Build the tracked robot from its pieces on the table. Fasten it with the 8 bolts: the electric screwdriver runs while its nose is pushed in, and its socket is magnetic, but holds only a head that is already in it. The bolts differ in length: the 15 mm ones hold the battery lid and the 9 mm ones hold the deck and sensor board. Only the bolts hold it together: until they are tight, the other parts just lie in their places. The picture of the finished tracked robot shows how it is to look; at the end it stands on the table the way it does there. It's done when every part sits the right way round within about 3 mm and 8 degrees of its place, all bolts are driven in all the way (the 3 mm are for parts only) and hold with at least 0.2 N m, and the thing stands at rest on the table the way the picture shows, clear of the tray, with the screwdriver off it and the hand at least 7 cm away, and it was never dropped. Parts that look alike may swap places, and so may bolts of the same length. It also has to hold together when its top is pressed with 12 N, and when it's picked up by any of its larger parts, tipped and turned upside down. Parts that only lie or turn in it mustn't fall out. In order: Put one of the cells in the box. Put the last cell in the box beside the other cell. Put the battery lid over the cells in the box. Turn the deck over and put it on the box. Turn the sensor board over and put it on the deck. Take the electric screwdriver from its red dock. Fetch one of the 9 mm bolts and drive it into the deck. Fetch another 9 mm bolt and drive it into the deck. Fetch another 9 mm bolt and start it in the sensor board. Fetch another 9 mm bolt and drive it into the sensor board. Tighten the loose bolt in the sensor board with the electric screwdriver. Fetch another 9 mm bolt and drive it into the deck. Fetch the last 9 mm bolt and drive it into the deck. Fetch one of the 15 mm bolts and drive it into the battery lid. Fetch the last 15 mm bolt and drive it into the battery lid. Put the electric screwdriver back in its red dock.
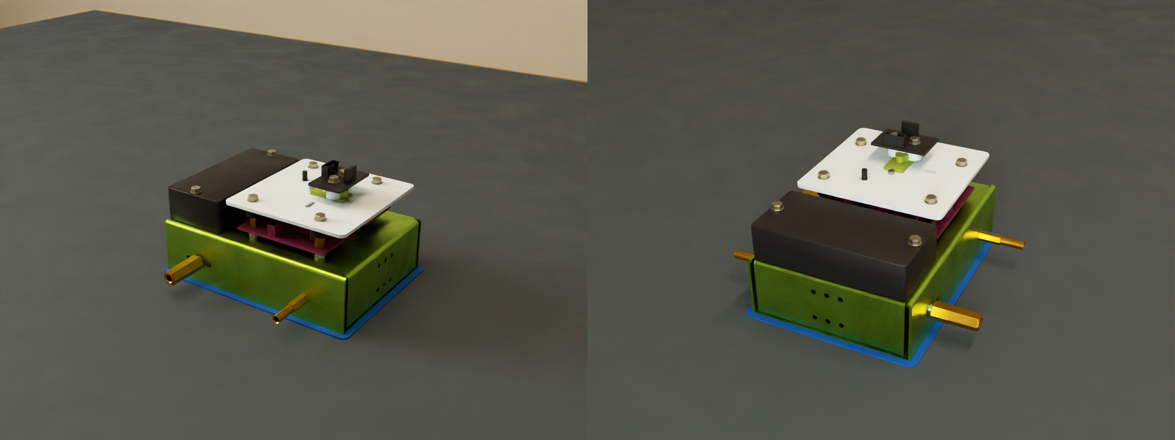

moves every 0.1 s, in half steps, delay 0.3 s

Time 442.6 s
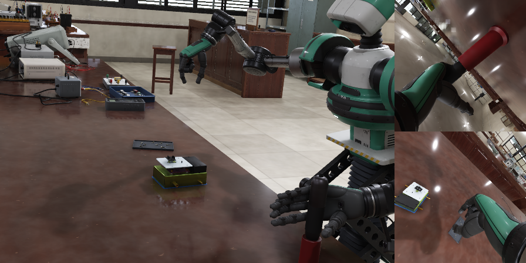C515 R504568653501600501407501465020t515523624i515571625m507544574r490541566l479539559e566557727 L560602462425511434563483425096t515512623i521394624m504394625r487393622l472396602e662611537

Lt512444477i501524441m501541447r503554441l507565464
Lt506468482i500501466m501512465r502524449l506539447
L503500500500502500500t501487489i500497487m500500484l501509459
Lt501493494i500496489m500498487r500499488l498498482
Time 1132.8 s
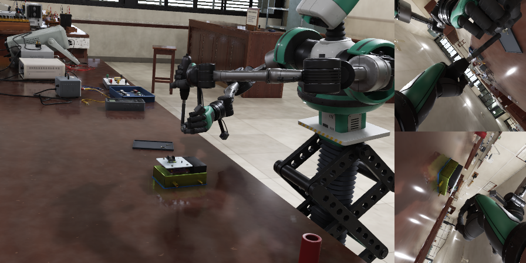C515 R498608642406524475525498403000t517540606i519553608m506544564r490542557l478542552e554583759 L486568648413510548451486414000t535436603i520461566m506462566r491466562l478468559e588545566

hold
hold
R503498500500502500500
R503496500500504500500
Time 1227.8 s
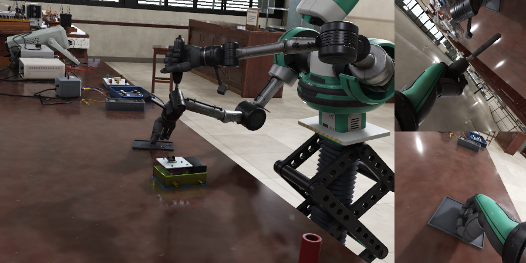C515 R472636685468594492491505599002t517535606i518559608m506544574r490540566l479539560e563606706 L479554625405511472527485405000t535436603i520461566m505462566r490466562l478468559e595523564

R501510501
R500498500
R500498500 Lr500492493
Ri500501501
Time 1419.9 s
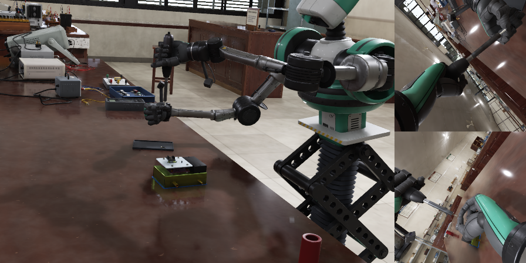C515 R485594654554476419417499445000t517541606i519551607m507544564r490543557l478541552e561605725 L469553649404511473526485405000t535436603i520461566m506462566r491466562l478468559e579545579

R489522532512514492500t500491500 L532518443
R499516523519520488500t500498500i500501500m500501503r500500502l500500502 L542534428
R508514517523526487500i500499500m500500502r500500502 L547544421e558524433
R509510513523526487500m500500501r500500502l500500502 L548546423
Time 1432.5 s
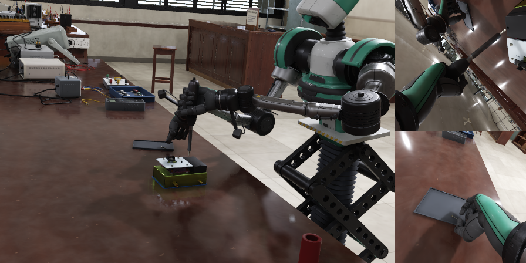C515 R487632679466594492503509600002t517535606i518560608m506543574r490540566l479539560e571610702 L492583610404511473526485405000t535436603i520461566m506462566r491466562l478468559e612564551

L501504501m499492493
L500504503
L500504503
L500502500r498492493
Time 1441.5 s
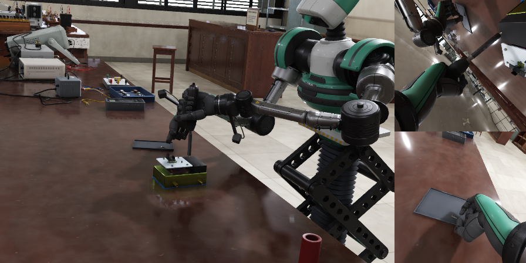C515 R487632679466594492503509600002t517535606i518560608m506543574r490540566l479539560e571610702 L492587610404511473526485405000t535436603i520461566m505462566r491466562l478468559e613571553

hold
hold
L499508499l500490488
hold
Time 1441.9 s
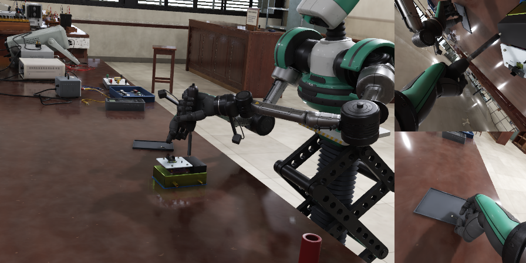C515 R487632679466594492503509600002t517535606i518560608m506543574r490540566l479539560e571610702 L492588610405512473525485404000t535436603i520461566m505462566r491466562l478468559e613571553

hold
hold
L500508500
hold
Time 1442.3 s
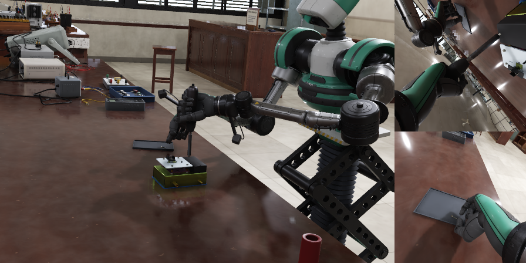C515 R487632679466594492503509600002t517535606i518560608m506543574r490540566l479539560e571610702 L492588610405512473525485404000t535436603i520461566m505462566r491466562l478468559e612571553

hold
hold
L500508500
hold
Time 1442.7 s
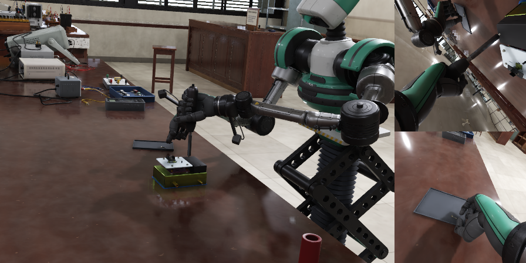C515 R487632679466594492503509600002t517535606i518560608m506543574r490540566l479539560e571610702 L492588610405512473525485404000t535436603i520461566m505462566r491466562l478468559e613571553

hold
hold
L500508500
hold
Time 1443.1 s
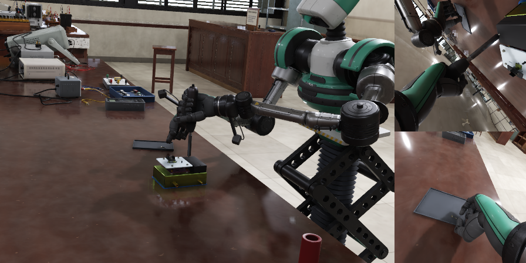C515 R487632679466594492503509600002t517535606i518560608m506543574r490540566l479539560e571610702 L492588610405512473525485404000t535436603i520461566m505462566r491466562l478468559e613571553

hold
L499508501
hold
L500508500
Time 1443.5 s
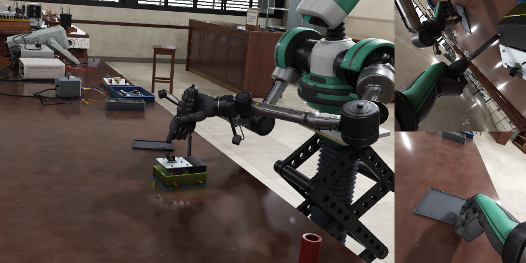C515 R487632679466594492503509600002t517535606i518560608m506543574r490540566l479539560e571610702 L492588610405512473525485404000t535436603i520461566m505462566r491466562l478468559e613571553

L500508500
Lr498492493
hold
L500508500l499491489
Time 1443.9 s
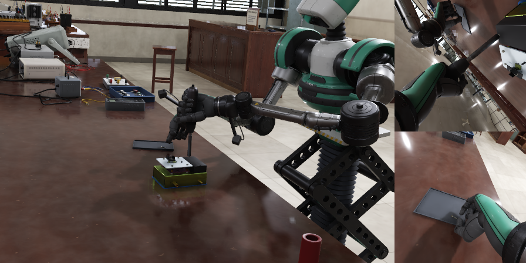C515 R487632679466594492503509600002t517535606i518560608m506543574r490540566l479539560e571610702 L492588610405512473525485404000t535436603i520461566m505462566r491466562l478468559e612571553

Lm500493493
Lr499492493
L500508500
hold
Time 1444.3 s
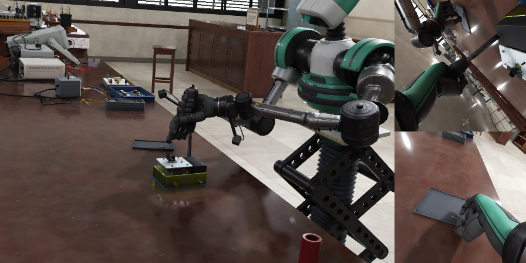C515 R487632679466594492503509600002t517535606i518560608m506543574r490540566l479539560e571610702 L492589610405512473525485404000t535436603i520461566m505462566r490467562l478468559e613571553

hold
L500508500r500492493
L500508500499500501500
Lm500492494
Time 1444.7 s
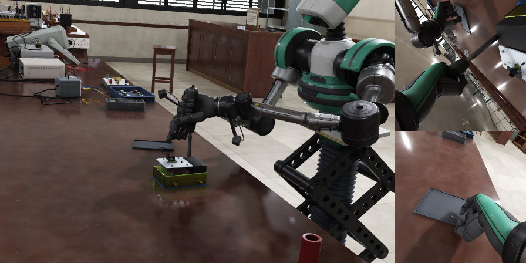C515 R487632679466594492503509600002t517535606i518560608m506543574r490540566l479539560e571610702 L492589610405512473525485404000t535436603i520461566m505463566r490466562l477468559e613572553

hold
hold
L499508499
Ll500490488
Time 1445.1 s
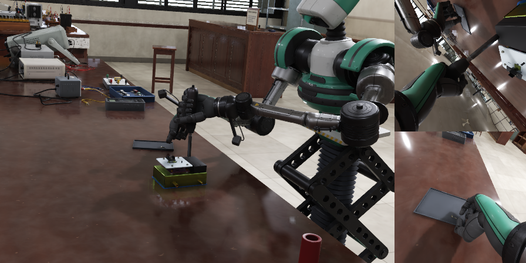C515 R487632679466594492503509600002t517535606i518560608m506543574r490540566l479539560e571610702 L492589610405512473525485405000t535436603i520461566m506462566r491466562l477468559e613572553

L500508500
L500508500
hold
hold
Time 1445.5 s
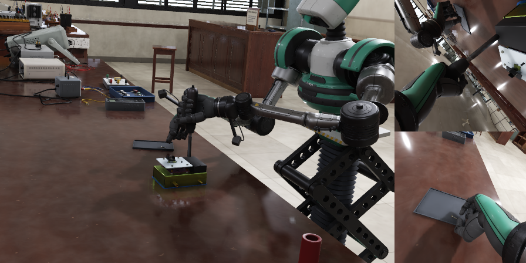C515 R487632679466594492503509600002t517535606i518560608m506543574r490540566l479539560e571610702 L492589610405512473525485405000t535436603i520461566m506462566r491466562l478468559e613572553

Lr499492493
L500508500
hold
hold
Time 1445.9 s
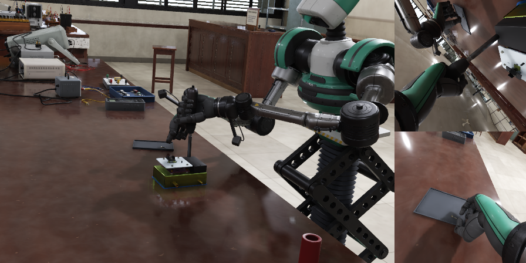C515 R487632679466594492503509600002t517535606i518560608m506543574r490540566l479539560e571610702 L492589610405512473525485405000t535436603i520461566m506462566r491466562l478468559e613572553

L499508499
hold
L500508500
hold
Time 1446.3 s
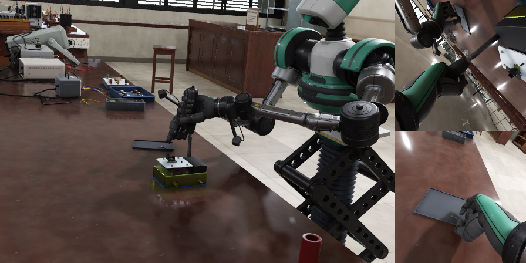C515 R487632679466594492503509600002t517535606i518560608m506543574r490540566l479539560e571610702 L492589610405512473526485405000t535436603i520461566m506463566r491467562l478468559e613572553

hold
hold
hold
hold
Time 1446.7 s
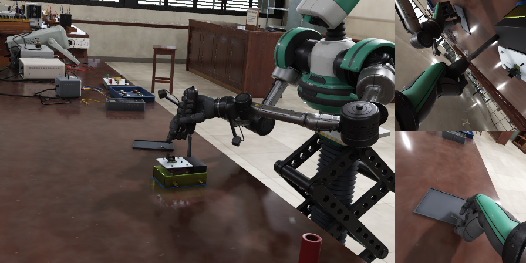C515 R487632679466594492503509600002t517535606i518560608m506543574r490540566l479539560e571610702 L492589610405512473525485405000t535436603i520461566m506462566r491466562l478468559e613572553

hold
Le509536513
L500502500
L503498500
L503488500
L503482500
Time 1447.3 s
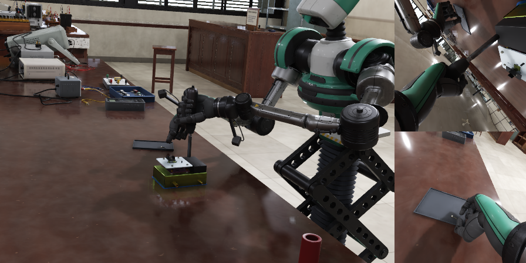C515 R487632679466594492503509600002t517535606i518560608m506543574r490540566l479539560e571610702 L492589610405512473525485404000t535436603i520461566m506462566r491466562l478468559e613574554

L501474501l500490489
L501472501
L501484501m499492494
L500494500
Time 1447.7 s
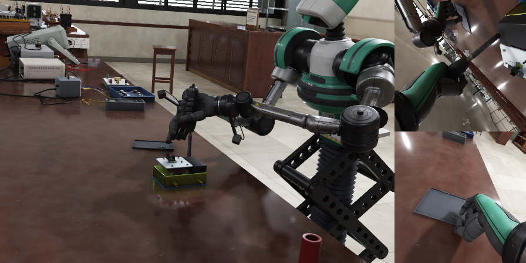C515 R487632679466594492503509600002t517535606i518560608m506543574r490540566l479539560e571610702 L492586610404511473526485405000t535436603i520461566m506462566r491466562l478468559e614574554

hold
hold
hold
hold
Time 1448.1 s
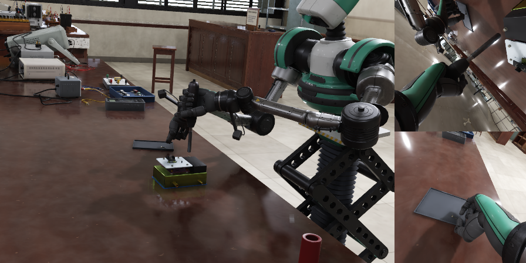C515 R487632679466594492503509600002t517535606i518560608m506543574r490540566l479539560e571610702 L492584610404511473526484405000t535436603i520461566m505462566r491466562l478468559e613573554

Lr498492493
hold
hold
hold
Ll499491488
Lm500493493r499492492
hold
hold
hold
Lr500492493
hold
hold
Lm500492494
hold
hold
Ll500491488
hold
Lr499492492
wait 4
L501486501
L500470500
L500460500
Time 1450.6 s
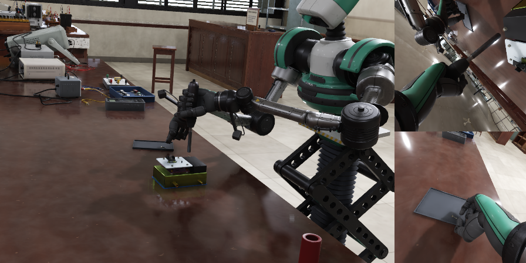C515 R487632679466594492503509600002t517535606i518560608m506543574r490540566l479539560e571610702 L492584610404511473526484405000t535436603i520461566m506462566r491466562l478468559e613573554

L501458501
L503468503
L501484501
hold
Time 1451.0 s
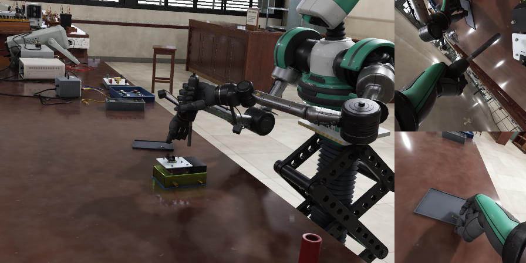C515 R487632679466594492503509600002t517535606i518560608m506543574r490540566l479539560e571610702 L492578610404511473526484405000t535436603i520461566m506462566r491466562l478468559e612570553

Lr498492493
hold
hold
hold
hold
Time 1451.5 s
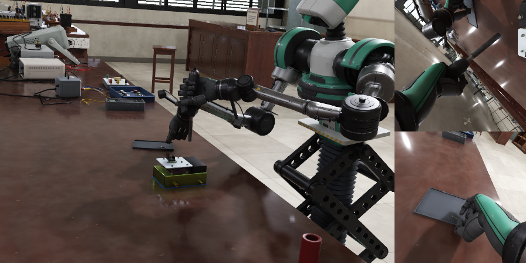C515 R487632679466594492503509600002t517535606i518560608m506543574r490540566l479539560e571610702 L492575611404511473526484405000t535436603i520461566m506462566r490467562l478468559e612567552

Lr499492492
hold
Ll500491487
Lm500493493
hold
Lr500492493
hold
hold
Ll500490488
hold
hold
Lr499492493
Lm499492494
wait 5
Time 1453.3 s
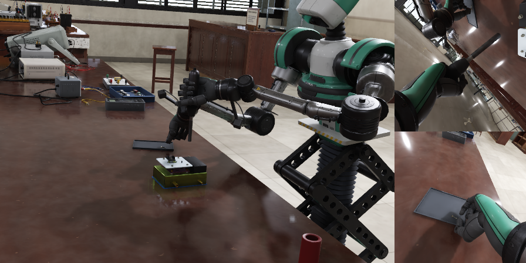C515 R487632679466594492503509600002t517535606i518560608m506543574r490540566l479539560e571610702 L492575611404511473526484405000t535436603i520461566m505462566r490467562l478468559e612567552

Lm500492494
Lr498492493
hold
hold
hold
Ll500490489
hold
Lr499492493
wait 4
Lr500492493
R499500501
R494504500e493498507 Ll499491488
R491504503
R491504503500498500500e487496512
R491504503
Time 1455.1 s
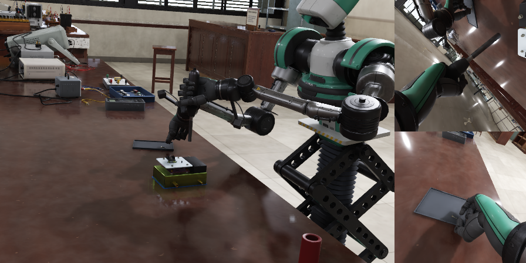C515 R487632679466594492503509600002t517535606i518560608m506543574r490540566l479539560e571610702 L492575611404511473526484405000t535436603i520461566m505462566r491466562l478468559e612567552

R491506503
R493508501
R494508500
R497508500 Lr499492492
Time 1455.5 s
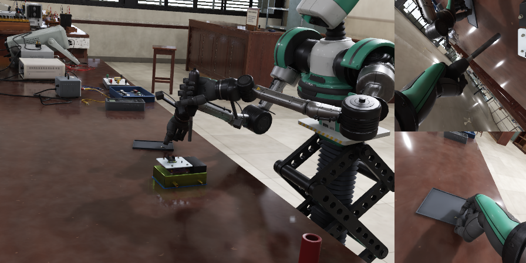C515 R485634680467594492502509600002t517535606i518560608m506543574r490540566l479539560e568609704 L492575611404511473526484405000t535436603i520461566m505462566r491466562l478468559e612567552

R500508500
R500510500
R500510500
R501510501
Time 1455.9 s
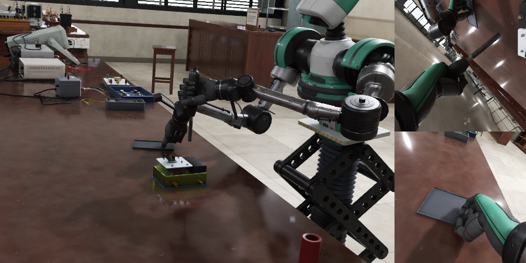C515 R484635680467594492502509600002t517535606i518560608m506543574r490540566l479539560e568608704 L492575610404511473526484405000t535436603i520461566m505462566r491466562l478468559e612567552

R501510501 Lr498492493
R500498500
hold
R500498500
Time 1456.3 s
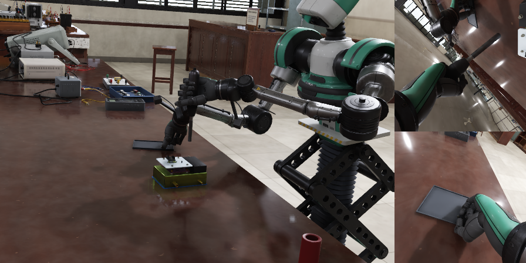C515 R484637680466594492502509600001t518535606i519559607m506543574r490540566l479539560e569609704 L492575611404511473526484405000t535436603i520461566m505462566r491466562l478468559e612567552

Lm500493493
Ll500490488
Lr499492492
hold
hold
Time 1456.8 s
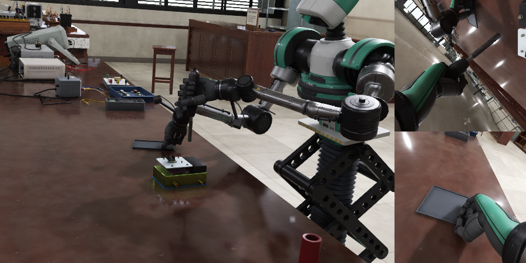C515 R484637680467594492502509600002t518535606i518559608m506543574r490540566l479539560e568609704 L492575611404511473526484405000t535436603i520461566m506462566r490466562l478468559e612567552

R503500500t500502499i500497499m500500499r500500499l500500499
R503502503m500500497r500500497l500500497 Lr500492493
R501502504503498500500t500502499m500500497
R500502506t500502499i500498499m500500497r500500497
R498500507503500500500m500500497r500500497l500500498
R500500508503500500500m500500497l500501498
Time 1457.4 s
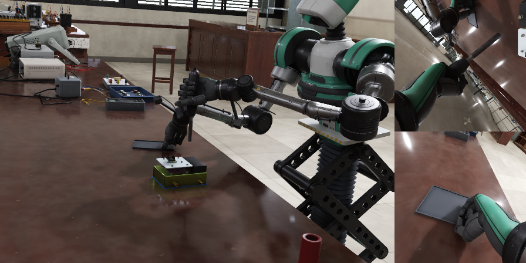C515 R484637680467594493502509600000t518537606i519557607m506543571r490540564l479539557e569609704 L492575611404511473526484405000t535436603i520461566m506463566r491466562l478468559e612567552

R500500508503500500500t500501500r500501498l500501498
R498502507503500500500t500499502i500502502m500500501r500501501l500500501
R500502503503500500500m500500503r500500502 Ll500491488
R500502500t500498502i499503503l500499502 Lm499492494r499492493
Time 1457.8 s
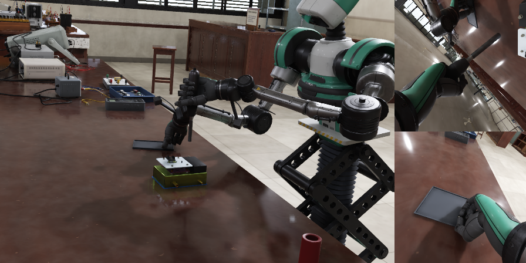C515 R484638681467594494502507600000t518538605i519555606m506543568r490540561l479540555e569609705 L492575611404511473526484405000t535436603i520461566m506463566r491466562l478468559e612567552

R500502500m500500502r500500502l500500502
Rt500503501i500498502m500500504r500500504l500499503
Rt499504500i500496501
Rt500505500m500501503
R500504500t500500499i500499499 Lm500492494
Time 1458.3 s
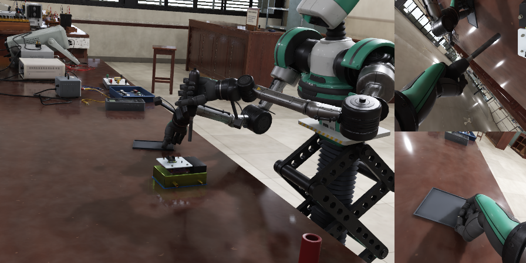C515 R483637682467594496502505600000t518537606i519556607m506543571r490540563l478540557e568609705 L492575610404511473526484405000t535436603i520461566m505462566r491466562l478468559e612567552

Rt501502498i501498498m500501498r500500498l501501499
R500502500m500500497r500500497l501501497
Rt500502499m500500497 Lr498492492
Rm500500497r500500497l500500498
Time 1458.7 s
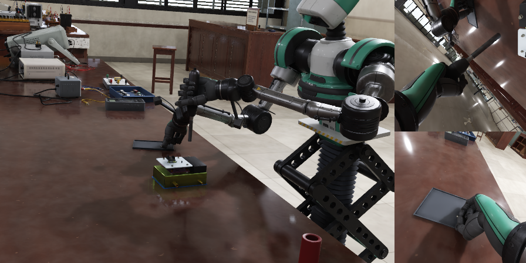C515 R483637682467594496502505600000t518540607i519553608m506543574r490540566l478539559e568609705 L492575611404511473526484405000t535436603i520461566m505462566r491466562l478468559e612567552

Rm500500497r500500497l500500498
Rm500500497l500500498
Rm500500497r500501498l500501498
hold
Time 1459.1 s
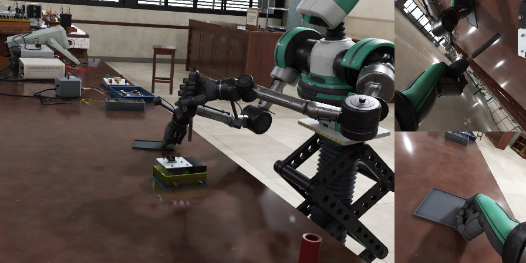C515 R483638682467594496502505600000t518540606i520553607m506544571r490540563l479540556e568609705 L492575611404511473526484405000t535436603i520461566m505462566r490467562l478468559e612567552

R500496500r499501498 Lr499492493
R500492500
R500486500
R503482500
R503482500
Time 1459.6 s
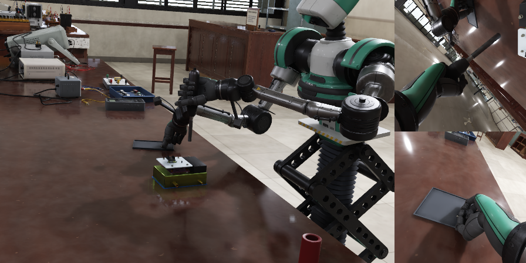C515 R483637682467594496502505600000t518540606i520553607m506544567r490541560l479540554e568609705 L492575611404511473526484405000t535436603i520461566m505462566r490467562l478468559e612567552

R501482499r500500501 Lr500492492l499491488
R500488500
R500494500m500500501 Lm500493493
hold
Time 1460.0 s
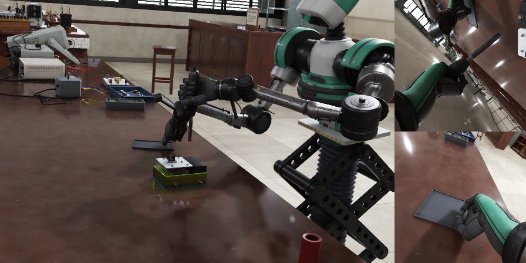C515 R484634682467594495502505600000t518540606i520553607m506544567r490541559l479541554e568608705 L492575611404511473526484405000t535436603i520461566m505462566r490466562l478468559e612567552

hold
hold
Ri500498500 Lr499492493l500491488
hold
Ri500498499
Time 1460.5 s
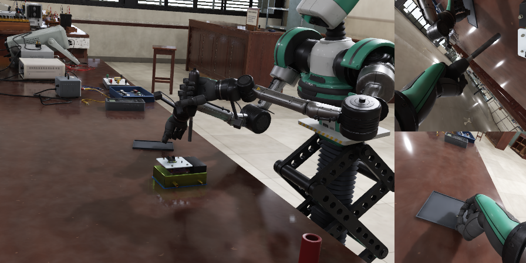C515 R484633682467594496502505600000t518540606i520553607m506544568r490541560l479541554e567608704 L492575611404511473526484405000t535436603i520461566m506463566r491467562l478468559e612567552

Lm500492494
hold
hold
hold
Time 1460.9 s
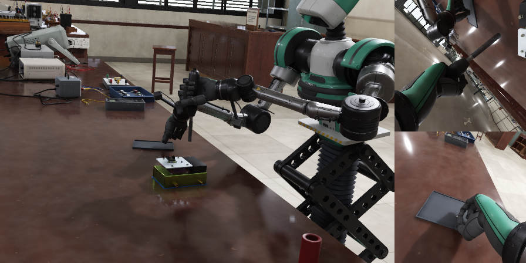C515 R484633682467594496502505600000t518540606i519553608m506544568r490541560l479541554e567608704 L492575611404511473526484405000t535436603i520461566m506463566r491466562l478468559e612567552

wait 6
Lr498492493
Lm499492494
Ll500490488
hold
hold
hold
Lr499492493
hold
hold
hold
Lr500492492
Li501494491
hold
Lm500493493
hold
hold
hold
Li500494492r499492493
hold
Lm500492494
R501496501 L500496503
R501482501 L492488515
R500468500499500501500 L485478531l500491488
R500458497494494505500 L474466549
